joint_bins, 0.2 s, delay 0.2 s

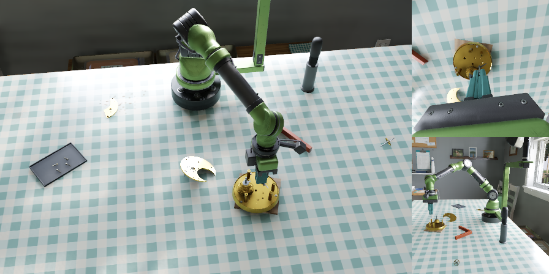R joints 12 40 42 85 -50 77 101, 464 132 879, 1 0 -100, 100 5 1, 2. Camera 1229 -98 1974, -64 7 -76, 11 99 0

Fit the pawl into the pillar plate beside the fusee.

131 128 131 128 126 130 100 1
